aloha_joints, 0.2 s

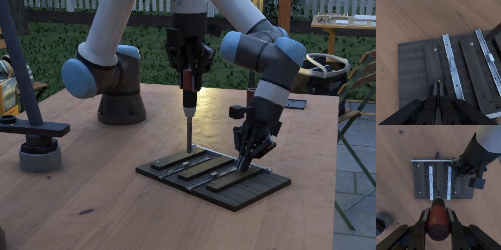R joints 39 4 101 107 90 -22, 377 6 1003, 1 2 -100, 87 -50 0, 31. L joints 18 27 104 120 64 66, 501 24 811, -30 -35 -89, -77 64 1, 2. Camera 687 -1263 1324, -23 92 -31, 97 24 0
[0.318, 0.470, 1.823, 2.098, 1.123, 1.148, 0.02, 0.674, 0.074, 1.771, 1.866, 1.566, -0.376, 0.37]

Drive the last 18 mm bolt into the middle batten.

[0.311, 0.450, 1.814, 2.067, 1.116, 1.139, 0.00, 0.692, 0.119, 1.695, 1.834, 1.565, -0.359, 0.12]
